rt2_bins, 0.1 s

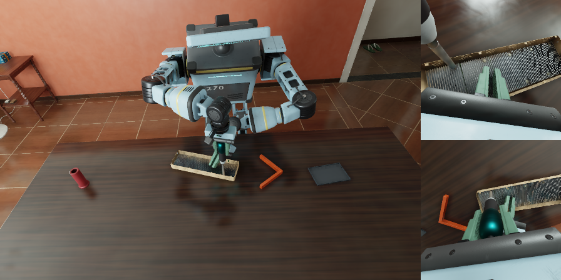R 573 -31 177, 1 0 -100, -27 -96 0, 34. L 518 -76 32, 49 -51 -71, -72 -70 0, 9. Base. Camera 1240 -22 887, -72 -5 -69, 0 100 -8

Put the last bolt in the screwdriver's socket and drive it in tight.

0 127 128 128 128 128 128 209 128 128 128 128 128 128 232 128 128 128
